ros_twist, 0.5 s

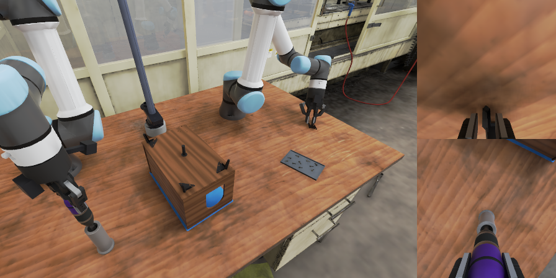R 464 -315 989, 0 0 -100, 87 50 0, 34. L 350 691 792, 34 -32 -88, 68 74 -1, 20. Camera 861 -183 1394, -67 38 -64, 50 87 -2

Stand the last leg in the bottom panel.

right_twist: {linear: {x: 0.000, y: 0.000, z: 0.000}, angular: {x: 0.00, y: 0.00, z: 0.00}}
right_gripper: {position: 0.024}
left_twist: {linear: {x: 0.005, y: -0.003, z: -0.008}, angular: {x: 0.00, y: 0.00, z: 0.00}}
left_gripper: {position: 0.020}
